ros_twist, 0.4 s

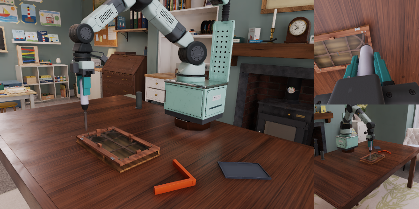R 532 -167 219, 0 0 -100, -1 -100 0, 31. Camera 949 650 395, -70 -67 -25, -70 71 3

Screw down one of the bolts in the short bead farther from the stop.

twist: {linear: {x: -0.002, y: -0.002, z: 0.000}, angular: {x: -0.01, y: 0.01, z: 0.00}}
gripper: {position: 0.000}
